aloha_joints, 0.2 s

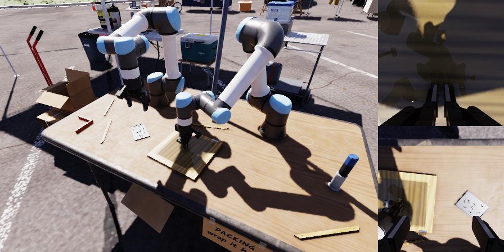R joints 14 5 93 97 90 14, 537 -165 296, 1 1 -100, 0 -100 -1, 85. L joints 33 20 114 134 90 -63, 432 24 49, 0 0 -100, 99 -10 0, 7. Camera 1122 430 773, -70 -39 -60, -47 88 -3
[0.568, 0.350, 1.990, 2.336, 1.571, -1.108, 0.09, 0.241, 0.081, 1.618, 1.699, 1.571, 0.241, 1.00]

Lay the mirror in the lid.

[0.568, 0.352, 1.992, 2.341, 1.571, -1.108, 0.01, 0.241, 0.081, 1.618, 1.699, 1.571, 0.241, 1.00]
